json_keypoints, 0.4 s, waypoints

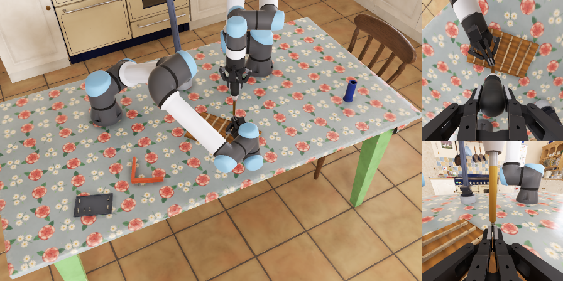R 428 84 833, -97 21 -12, 21 98 1, 2. L 404 89 1027, 1 0 -100, -57 -82 -1, 36. Camera 1603 -565 2151, -62 28 -73, 42 91 -1
{"right": {"points": [545.0, 59.2, 847.4, 426.2, 73.3, 833.3, 430.7, 94.6, 833.5]}, "left": {"points": [402.2, 89.2, 1146.8, 387.9, 66.5, 1026.5, 419.8, 112.0, 1027.0]}}

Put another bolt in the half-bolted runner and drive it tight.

{"right": {"points": [545.0, 58.9, 847.6, 426.4, 74.1, 833.4, 430.6, 93.7, 833.5]}, "left": {"points": [402.6, 89.3, 1144.9, 391.1, 70.3, 1024.7, 417.7, 108.4, 1025.1]}}
